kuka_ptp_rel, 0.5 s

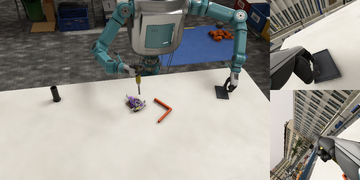R joints 28 39 -9 99 125 -44 23, 537 -185 1062, -8 98 18, 100 8 3, 0, tips 67 94 80, 22 37 67, 5 33 57. L joints 89 67 -116 85 103 -13 9, 538 378 771, -2 -30 -95, -100 7 -1, 0, tips 18 -38 106, 20 -51 108, 7 -44 66. Torso joints 261. Base. Camera 1457 -476 1876, -67 16 -72, 20 98 4

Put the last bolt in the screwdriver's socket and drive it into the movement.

R: PTP_REL {A1 -0.09, A2 -6.43, A3 -1.28, A4 0.40, A5 0.49, A6 -0.21, A7 -3.22}
L: PTP_REL {A1 5.10, A2 1.54, A3 0.39, A4 4.97, A5 -2.35, A6 -5.55, A7 6.65}
L: SET_thumb({thumb_x 3.1, thumb_y -17.1, thumb_z -12.4})
L: SET_index({index_x 3.8, index_y 14.6, index_z -12.6})
L: SET_middle({middle_x 0.0, middle_y 0.0, middle_z -1.5})
